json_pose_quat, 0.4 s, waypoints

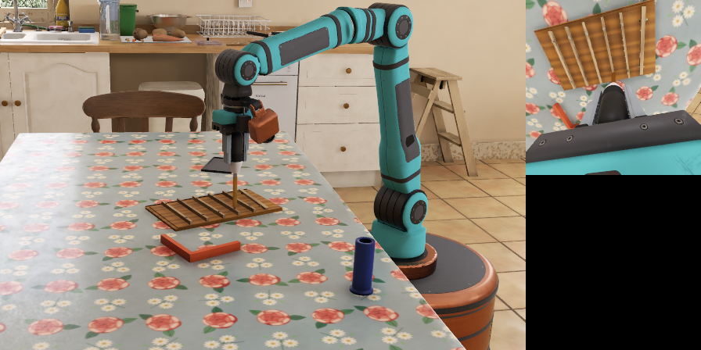R 747 -19 915, -1 0 -100, -99 14 1, 36. Base. Camera 1828 1266 1395, -64 -70 -30, -74 67 3
{"arm": {"position": [0.747, -0.019, 0.915], "rotation": [0.004, 0.657, -0.754, -0.001], "gripper": 0.036}, "base": [0.000, 0.000, 0.000]}

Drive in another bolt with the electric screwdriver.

{"arm": {"position": [0.746, -0.019, 0.911], "rotation": [0.001, 0.657, -0.754, -0.001], "gripper": 0.026}}
